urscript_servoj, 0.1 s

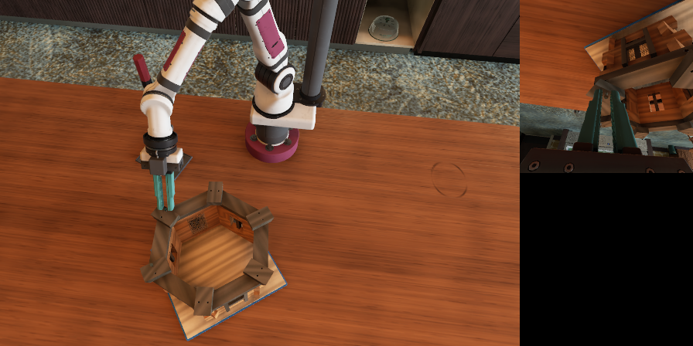R joints 42 13 121 31 35 -87, 357 -213 195, 49 0 -87, -6 100 -3, 12. Camera 707 46 936, -53 -6 -85, -12 99 0
servoj([0.7308, 0.2196, 2.1045, 0.5465, 0.6161, -1.5165])
rq_move(217)

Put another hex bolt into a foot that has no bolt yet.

servoj([0.7308, 0.2175, 2.1031, 0.5418, 0.6193, -1.5129])
